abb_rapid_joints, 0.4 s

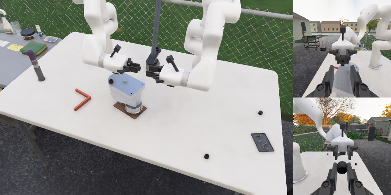R joints 81 -2 -59 134 104 73 -136, 439 46 330, 0 100 0, 100 0 0, 21. L joints 24 -6 -33 138 82 94 -134, 441 142 332, 0 -100 0, -100 0 0, 36. Camera 1255 409 1010, -66 -24 -71, -34 94 0
T_ROB_R: MoveAbsJ [81.3,-1.9,-59.1,134.1,104.4,72.8,-135.6], vmax, fine, tool0;
T_ROB_R: g_MoveTo 21.3;
T_ROB_L: MoveAbsJ [23.8,-5.6,-33.1,138.1,81.5,94.3,-133.6], vmax, fine, tool0;
T_ROB_L: g_MoveTo 35.5;

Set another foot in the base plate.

T_ROB_R: MoveAbsJ [84.4,-8.8,-57.4,131.0,91.4,57.0,-125.8], vmax, fine, tool0;
T_ROB_R: g_MoveTo 0.0;
T_ROB_L: MoveAbsJ [22.0,-14.5,-31.7,141.1,76.5,85.7,-128.1], vmax, fine, tool0;
T_ROB_L: g_MoveTo 39.5;
